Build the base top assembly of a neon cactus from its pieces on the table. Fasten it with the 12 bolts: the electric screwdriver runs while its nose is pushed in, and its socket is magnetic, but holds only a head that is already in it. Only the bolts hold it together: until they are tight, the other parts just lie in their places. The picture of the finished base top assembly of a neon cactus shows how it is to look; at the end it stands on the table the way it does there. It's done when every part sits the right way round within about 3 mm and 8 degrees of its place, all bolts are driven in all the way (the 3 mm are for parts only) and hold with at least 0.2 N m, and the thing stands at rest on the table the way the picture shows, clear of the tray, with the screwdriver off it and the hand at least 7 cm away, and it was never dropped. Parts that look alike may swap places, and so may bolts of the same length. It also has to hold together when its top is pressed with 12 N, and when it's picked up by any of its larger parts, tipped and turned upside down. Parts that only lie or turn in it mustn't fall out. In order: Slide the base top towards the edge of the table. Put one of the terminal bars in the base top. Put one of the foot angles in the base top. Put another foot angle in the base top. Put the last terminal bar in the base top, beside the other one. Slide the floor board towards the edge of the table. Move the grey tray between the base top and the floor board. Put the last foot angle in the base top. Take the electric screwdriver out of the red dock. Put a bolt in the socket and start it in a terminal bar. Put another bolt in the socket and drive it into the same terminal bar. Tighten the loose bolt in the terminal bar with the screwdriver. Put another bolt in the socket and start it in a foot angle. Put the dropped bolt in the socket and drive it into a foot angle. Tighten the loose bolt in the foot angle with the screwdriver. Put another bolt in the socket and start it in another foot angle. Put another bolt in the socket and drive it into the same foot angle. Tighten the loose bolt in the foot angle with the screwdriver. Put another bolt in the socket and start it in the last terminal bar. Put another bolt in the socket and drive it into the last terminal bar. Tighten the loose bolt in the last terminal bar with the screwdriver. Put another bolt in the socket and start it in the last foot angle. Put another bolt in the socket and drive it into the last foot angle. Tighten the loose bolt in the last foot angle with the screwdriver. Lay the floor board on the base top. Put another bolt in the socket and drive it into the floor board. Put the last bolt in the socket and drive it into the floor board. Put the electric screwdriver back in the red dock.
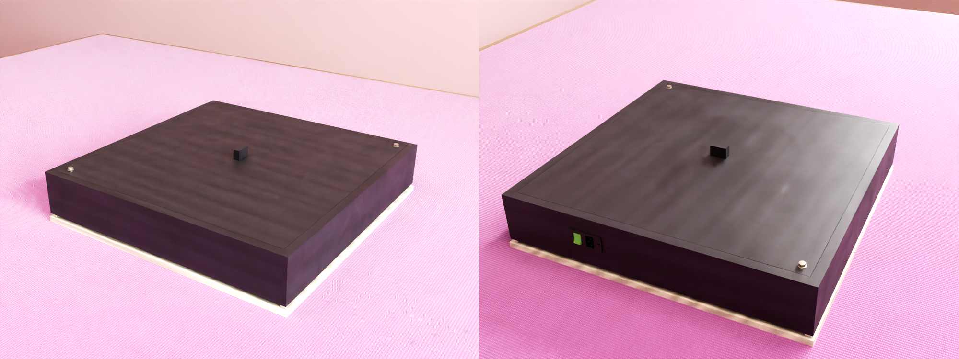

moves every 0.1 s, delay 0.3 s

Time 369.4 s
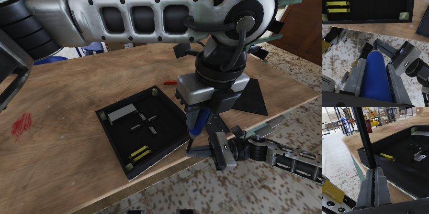C548 R520609298401511500500500600002e616568251 L520568298500600500594500533031e449519309 E499548

L500505500
hold
L499502500
L499500500
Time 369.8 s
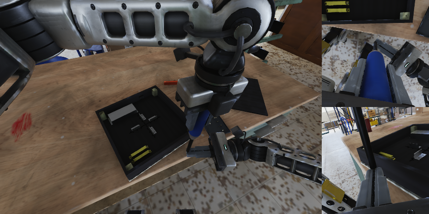C548 R520609298401511500500500600001e616568251 L520570298499600500594501533031e450519309 E499548

L499499500
L500499500
L500500500
hold
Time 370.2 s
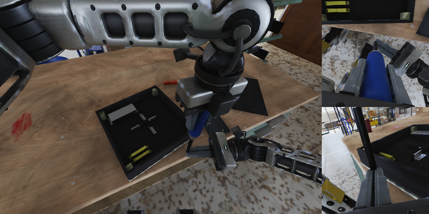C548 R519609298401511500500500600001e616568251 L520569298500600500594500533031e449519309 E499548

hold
hold
hold
hold
hold
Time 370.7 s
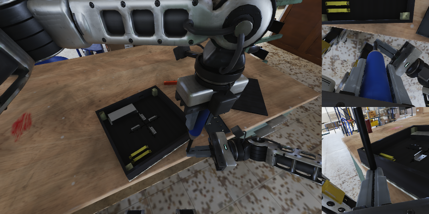C548 R519609298401511500500500600001e616568251 L520569298499600500594501533031e449519309 E499548

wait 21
R500499500500500500515
R500499500500500500509
hold
hold
R501501500
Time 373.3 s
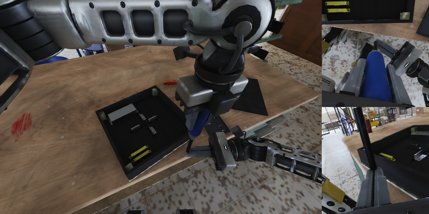C548 R519609298401511500500500600014e616568251 L520569298500600500594501533031e449519309 E499548

R504501500 L500495500
R508500501 L498490500
R514500506500500496500 L490487501
R518501512500500490500 L481487501
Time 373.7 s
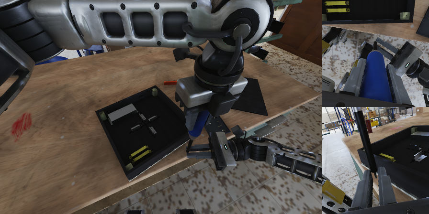C548 R520609298401511500500500600010e617567251 L520569298500600500594500533031e449519309 E499548

R518503521500499481500 L469490501
R518506529501499474500 L459495501
R517506534502500470500 L454498501
R517506536501500469500 L453500500e454501492
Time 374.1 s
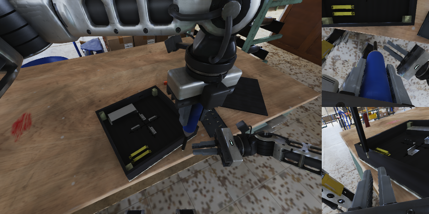C548 R528609305405530499499500600010e619561253 L510564299500600500594500533031e441517309 E499548

R518506536501500469500e493482531 L454499499
R519506537501500468500 L454498500
R521505537501500468500 L455499502
R521505536501500468500 L457501502
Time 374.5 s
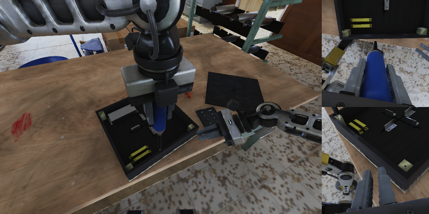C548 R535612320427568500498499600010e618554264 L490564299500600500594500533031e422518306 E499548

R522504535501499468500 L465506502
R523502536501499469500 L475514500
R523501536501500471500 L486521500
R521503534501500473500 L495525499
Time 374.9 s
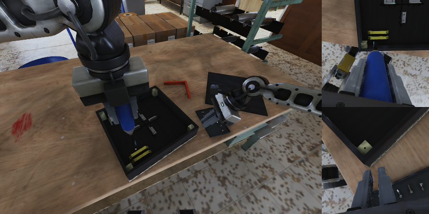C548 R545614335465594500497499600010e611549279 L474566300500600500594500533031e404521299 E499548

R516512526500499481500 L499521499
R510522518500499489500 L500515499
R506525509 L500507500
R501521503
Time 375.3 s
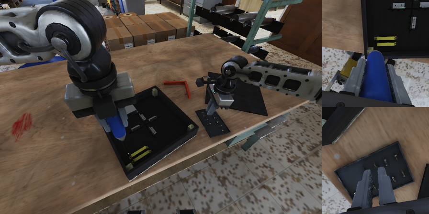C548 R553617348498600500496500600010e599546292 L472576300500600500594500533031e400527297 E499548

R500513500
hold
hold
hold
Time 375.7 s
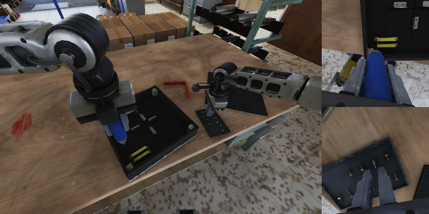C548 R554624350500600500496500600010e596550294 L471577300500600500594500533031e400528297 E499548

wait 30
R500500500500499499500 L500500500
R499501500500496499500 L500502500
R499503500500492500500 L500505500
R499505501500490500500 L500509500
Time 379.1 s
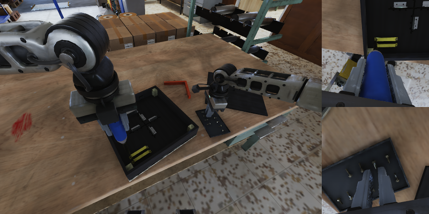C548 R554625349500600500496500600010e596550294 L471577300500600500594500533031e400528297 E499548

R499506501500490500500 L500510501
R499506501500494500500 L499509501
R500505500 L499506501
R500503500500499500500 L500505500
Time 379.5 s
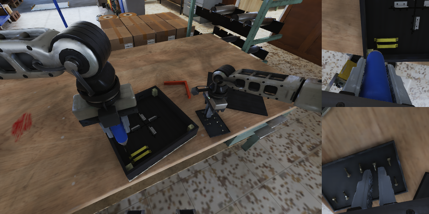C548 R553626350500600500483500598010e595550294 L471581300500600500594500533031e400530297 E499548

R500502500 L500504500
L500503500
hold
hold
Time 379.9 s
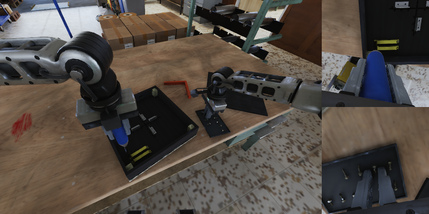C548 R553628350500600500480500598010e594551295 L471583300500600500594500533031e399532297 E499548

R500500500500500500497
hold
hold
hold
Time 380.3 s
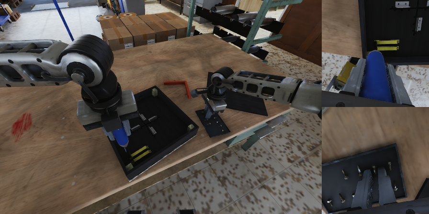C548 R553628350500600500480500598004e594551295 L471584300500600500594500533031e399532297 E499548

hold
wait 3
L500500500
L500502500
L500504500
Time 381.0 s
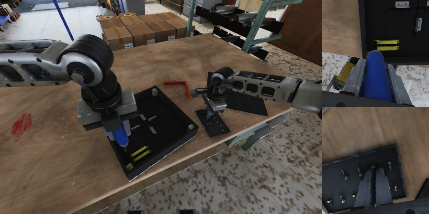C548 R553628350500600500480500598004e594551295 L471584300500600500594500533031e399532297 E499548

L500504500
L500505500
L500505500
hold
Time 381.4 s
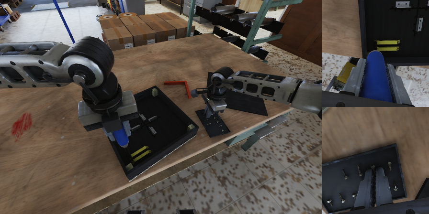C548 R553628350500600500480500598004e594551295 L471585301500600500594500533031e399533297 E499548

hold
hold
hold
L500504500
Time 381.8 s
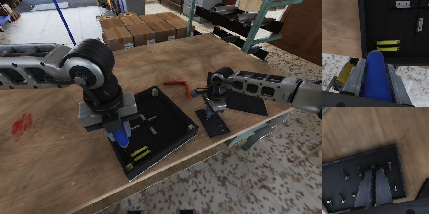C548 R553628350500600500480500598004e594551295 L471585301500600500594500533031e399533297 E499548

R499501500
R497501500 L500504500
R496501499 L500504500
R496501499
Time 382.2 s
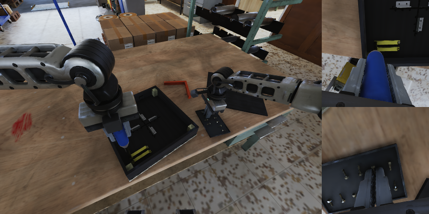C548 R553628350500600500480500598005e594551295 L471586301500600500594500533031e399533297 E499548

hold
R499501500500500500495 L500504500
hold
L500504500
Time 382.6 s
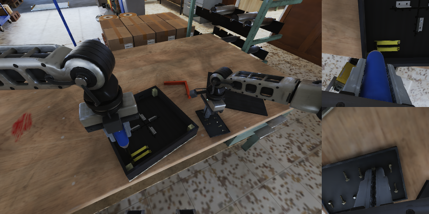C548 R552628350501600500480500598004e594551295 L471586301500600500594500533031e399533297 E499548

hold
R500499501 L500504500
R500492500500501501500 L500505500
R498484499500501503500
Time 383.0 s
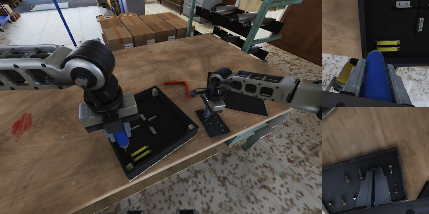C548 R552628350500600500480500598002e594551295 L471586301500600500594500533031e399533297 E499548

R495476494500501509500
R489474486499502516500e524491485
R482480474498503525500
R475488463498504531500
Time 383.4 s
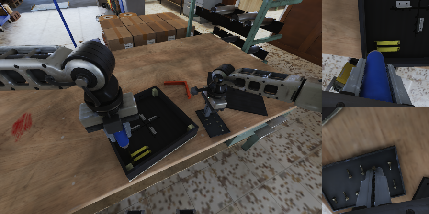C548 R550620348491600501482498598002e597549293 L471586301500600500594500533031e400533297 E499548

R472492458497504534500
R471493457497504535500
R471494457496503535500
R472493456496503535500
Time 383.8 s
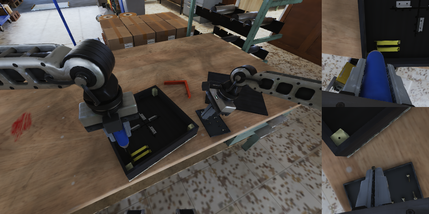C548 R541615335455589500488494599002e610550280 L471585301500600500594501533031e399533297 E499548

R468494450494501535500 L500504500
R466497447494501534500
R474494457495502534500
R480493461496502531500 L501504500
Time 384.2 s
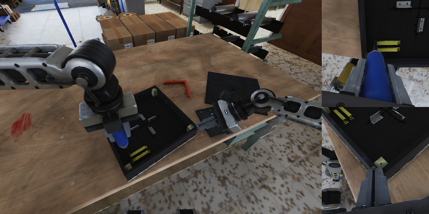C548 R530611317418557500496495600002e618556264 L471586301498600499594502533031e400533297 E499548

R485494470497501524500 L501505500
R490496482498501516500
R495499492
R498500497499500502500
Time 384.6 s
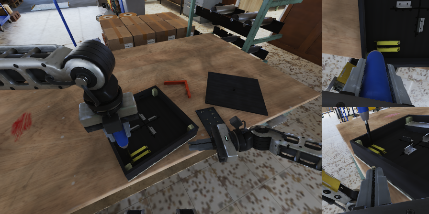C548 R520608300401514500500499600002e617566253 L471586301499600499594501533031e400533297 E499548

hold
hold
hold
hold
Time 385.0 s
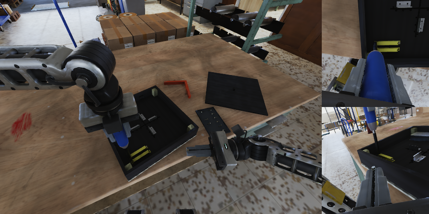C548 R519608298401510500500500600002e616568251 L471586300499600499594501533031e400533297 E499548

L501505500
hold
hold
hold
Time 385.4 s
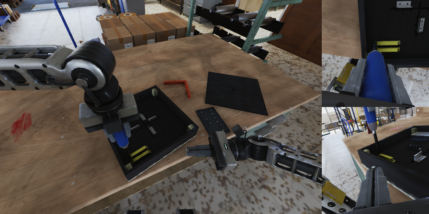C548 R519608298401511500500500600002e616568251 L471586300499600499594501533031e400533297 E499548

hold
hold
hold
hold
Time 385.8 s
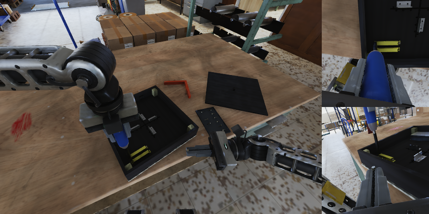C548 R519608298401511500500500600002e616568251 L471586300499600499594501534031e400533297 E499548

hold
hold
hold
hold
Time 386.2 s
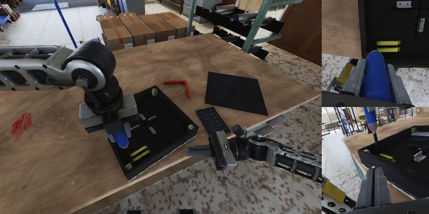C548 R519608298401511500500500600002e616568251 L471586300499600499594501533031e400533297 E499548

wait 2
L501502501
L501498500
L502493501
L502488501
